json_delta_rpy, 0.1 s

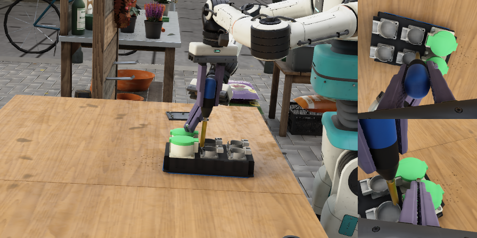R 483 135 867, 32 73 -61, 92 -40 0, 3. L 436 153 952, 4 -4 -100, 88 47 2, 36. Base. Camera 337 1789 1363, 10 -96 -27, -99 -12 6

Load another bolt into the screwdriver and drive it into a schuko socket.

{"right": {"grip": 0.00}, "left": {"position": {"x": 0.7, "y": -1.4, "z": 0.0}, "rotation": {"roll": 0.7, "pitch": 0.3, "yaw": -0.4}, "grip": 0.21}}
